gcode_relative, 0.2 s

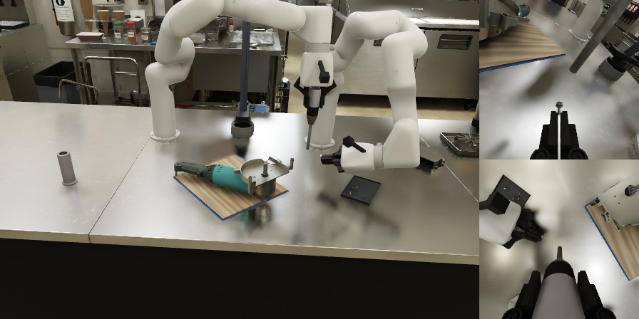R 330 239 280, 18 3 -98, 13 -99 -1, 38. L 348 312 75, -32 -91 -28, -87 16 47, 2. Camera 1468 48 674, -88 -3 -48, -5 100 3

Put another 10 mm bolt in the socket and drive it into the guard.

T1 G91 G1 X0.0 Y0.0 Z0.0 A0.0 B0.0 C0.0 S0.0
T2 G91 G1 X-3.3 Y-10.7 Z-0.4 A-4.0 B-4.0 C-1.1 S0.0
